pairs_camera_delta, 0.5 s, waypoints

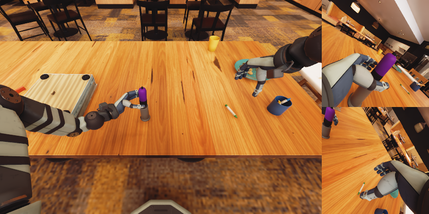R 270 -71 446, 1 65 76, -27 -74 62, 70, tips 13 -2 104, 18 80 105, 3 80 105, -11 81 102. L -75 -31 589, 100 1 6, 3 78 -63, 58, tips 13 -4 105, 18 -74 105, 4 -75 105, -10 -75 102. Base. Head 0 50. Camera 558, 0 -64 -77

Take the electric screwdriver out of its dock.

R: position x=+0 y=+0 z=+0 grip=+1 thumb thumb_x=+0 thumb_y=+1 thumb_z=+0 index index_x=+0 index_y=+0 index_z=+0 middle middle_x=+0 middle_y=+0 middle_z=+1 ring ring_x=+0 ring_y=-1 ring_z=+0 | L: position x=-51 y=-5 z=-7 grip=+1 thumb thumb_x=+0 thumb_y=+0 thumb_z=+0 index index_x=+0 index_y=+0 index_z=+0 middle middle_x=+0 middle_y=+0 middle_z=+0 ring ring_x=+0 ring_y=+0 ring_z=+0 | base forward=+0 left=+0 turn_left=+0.0
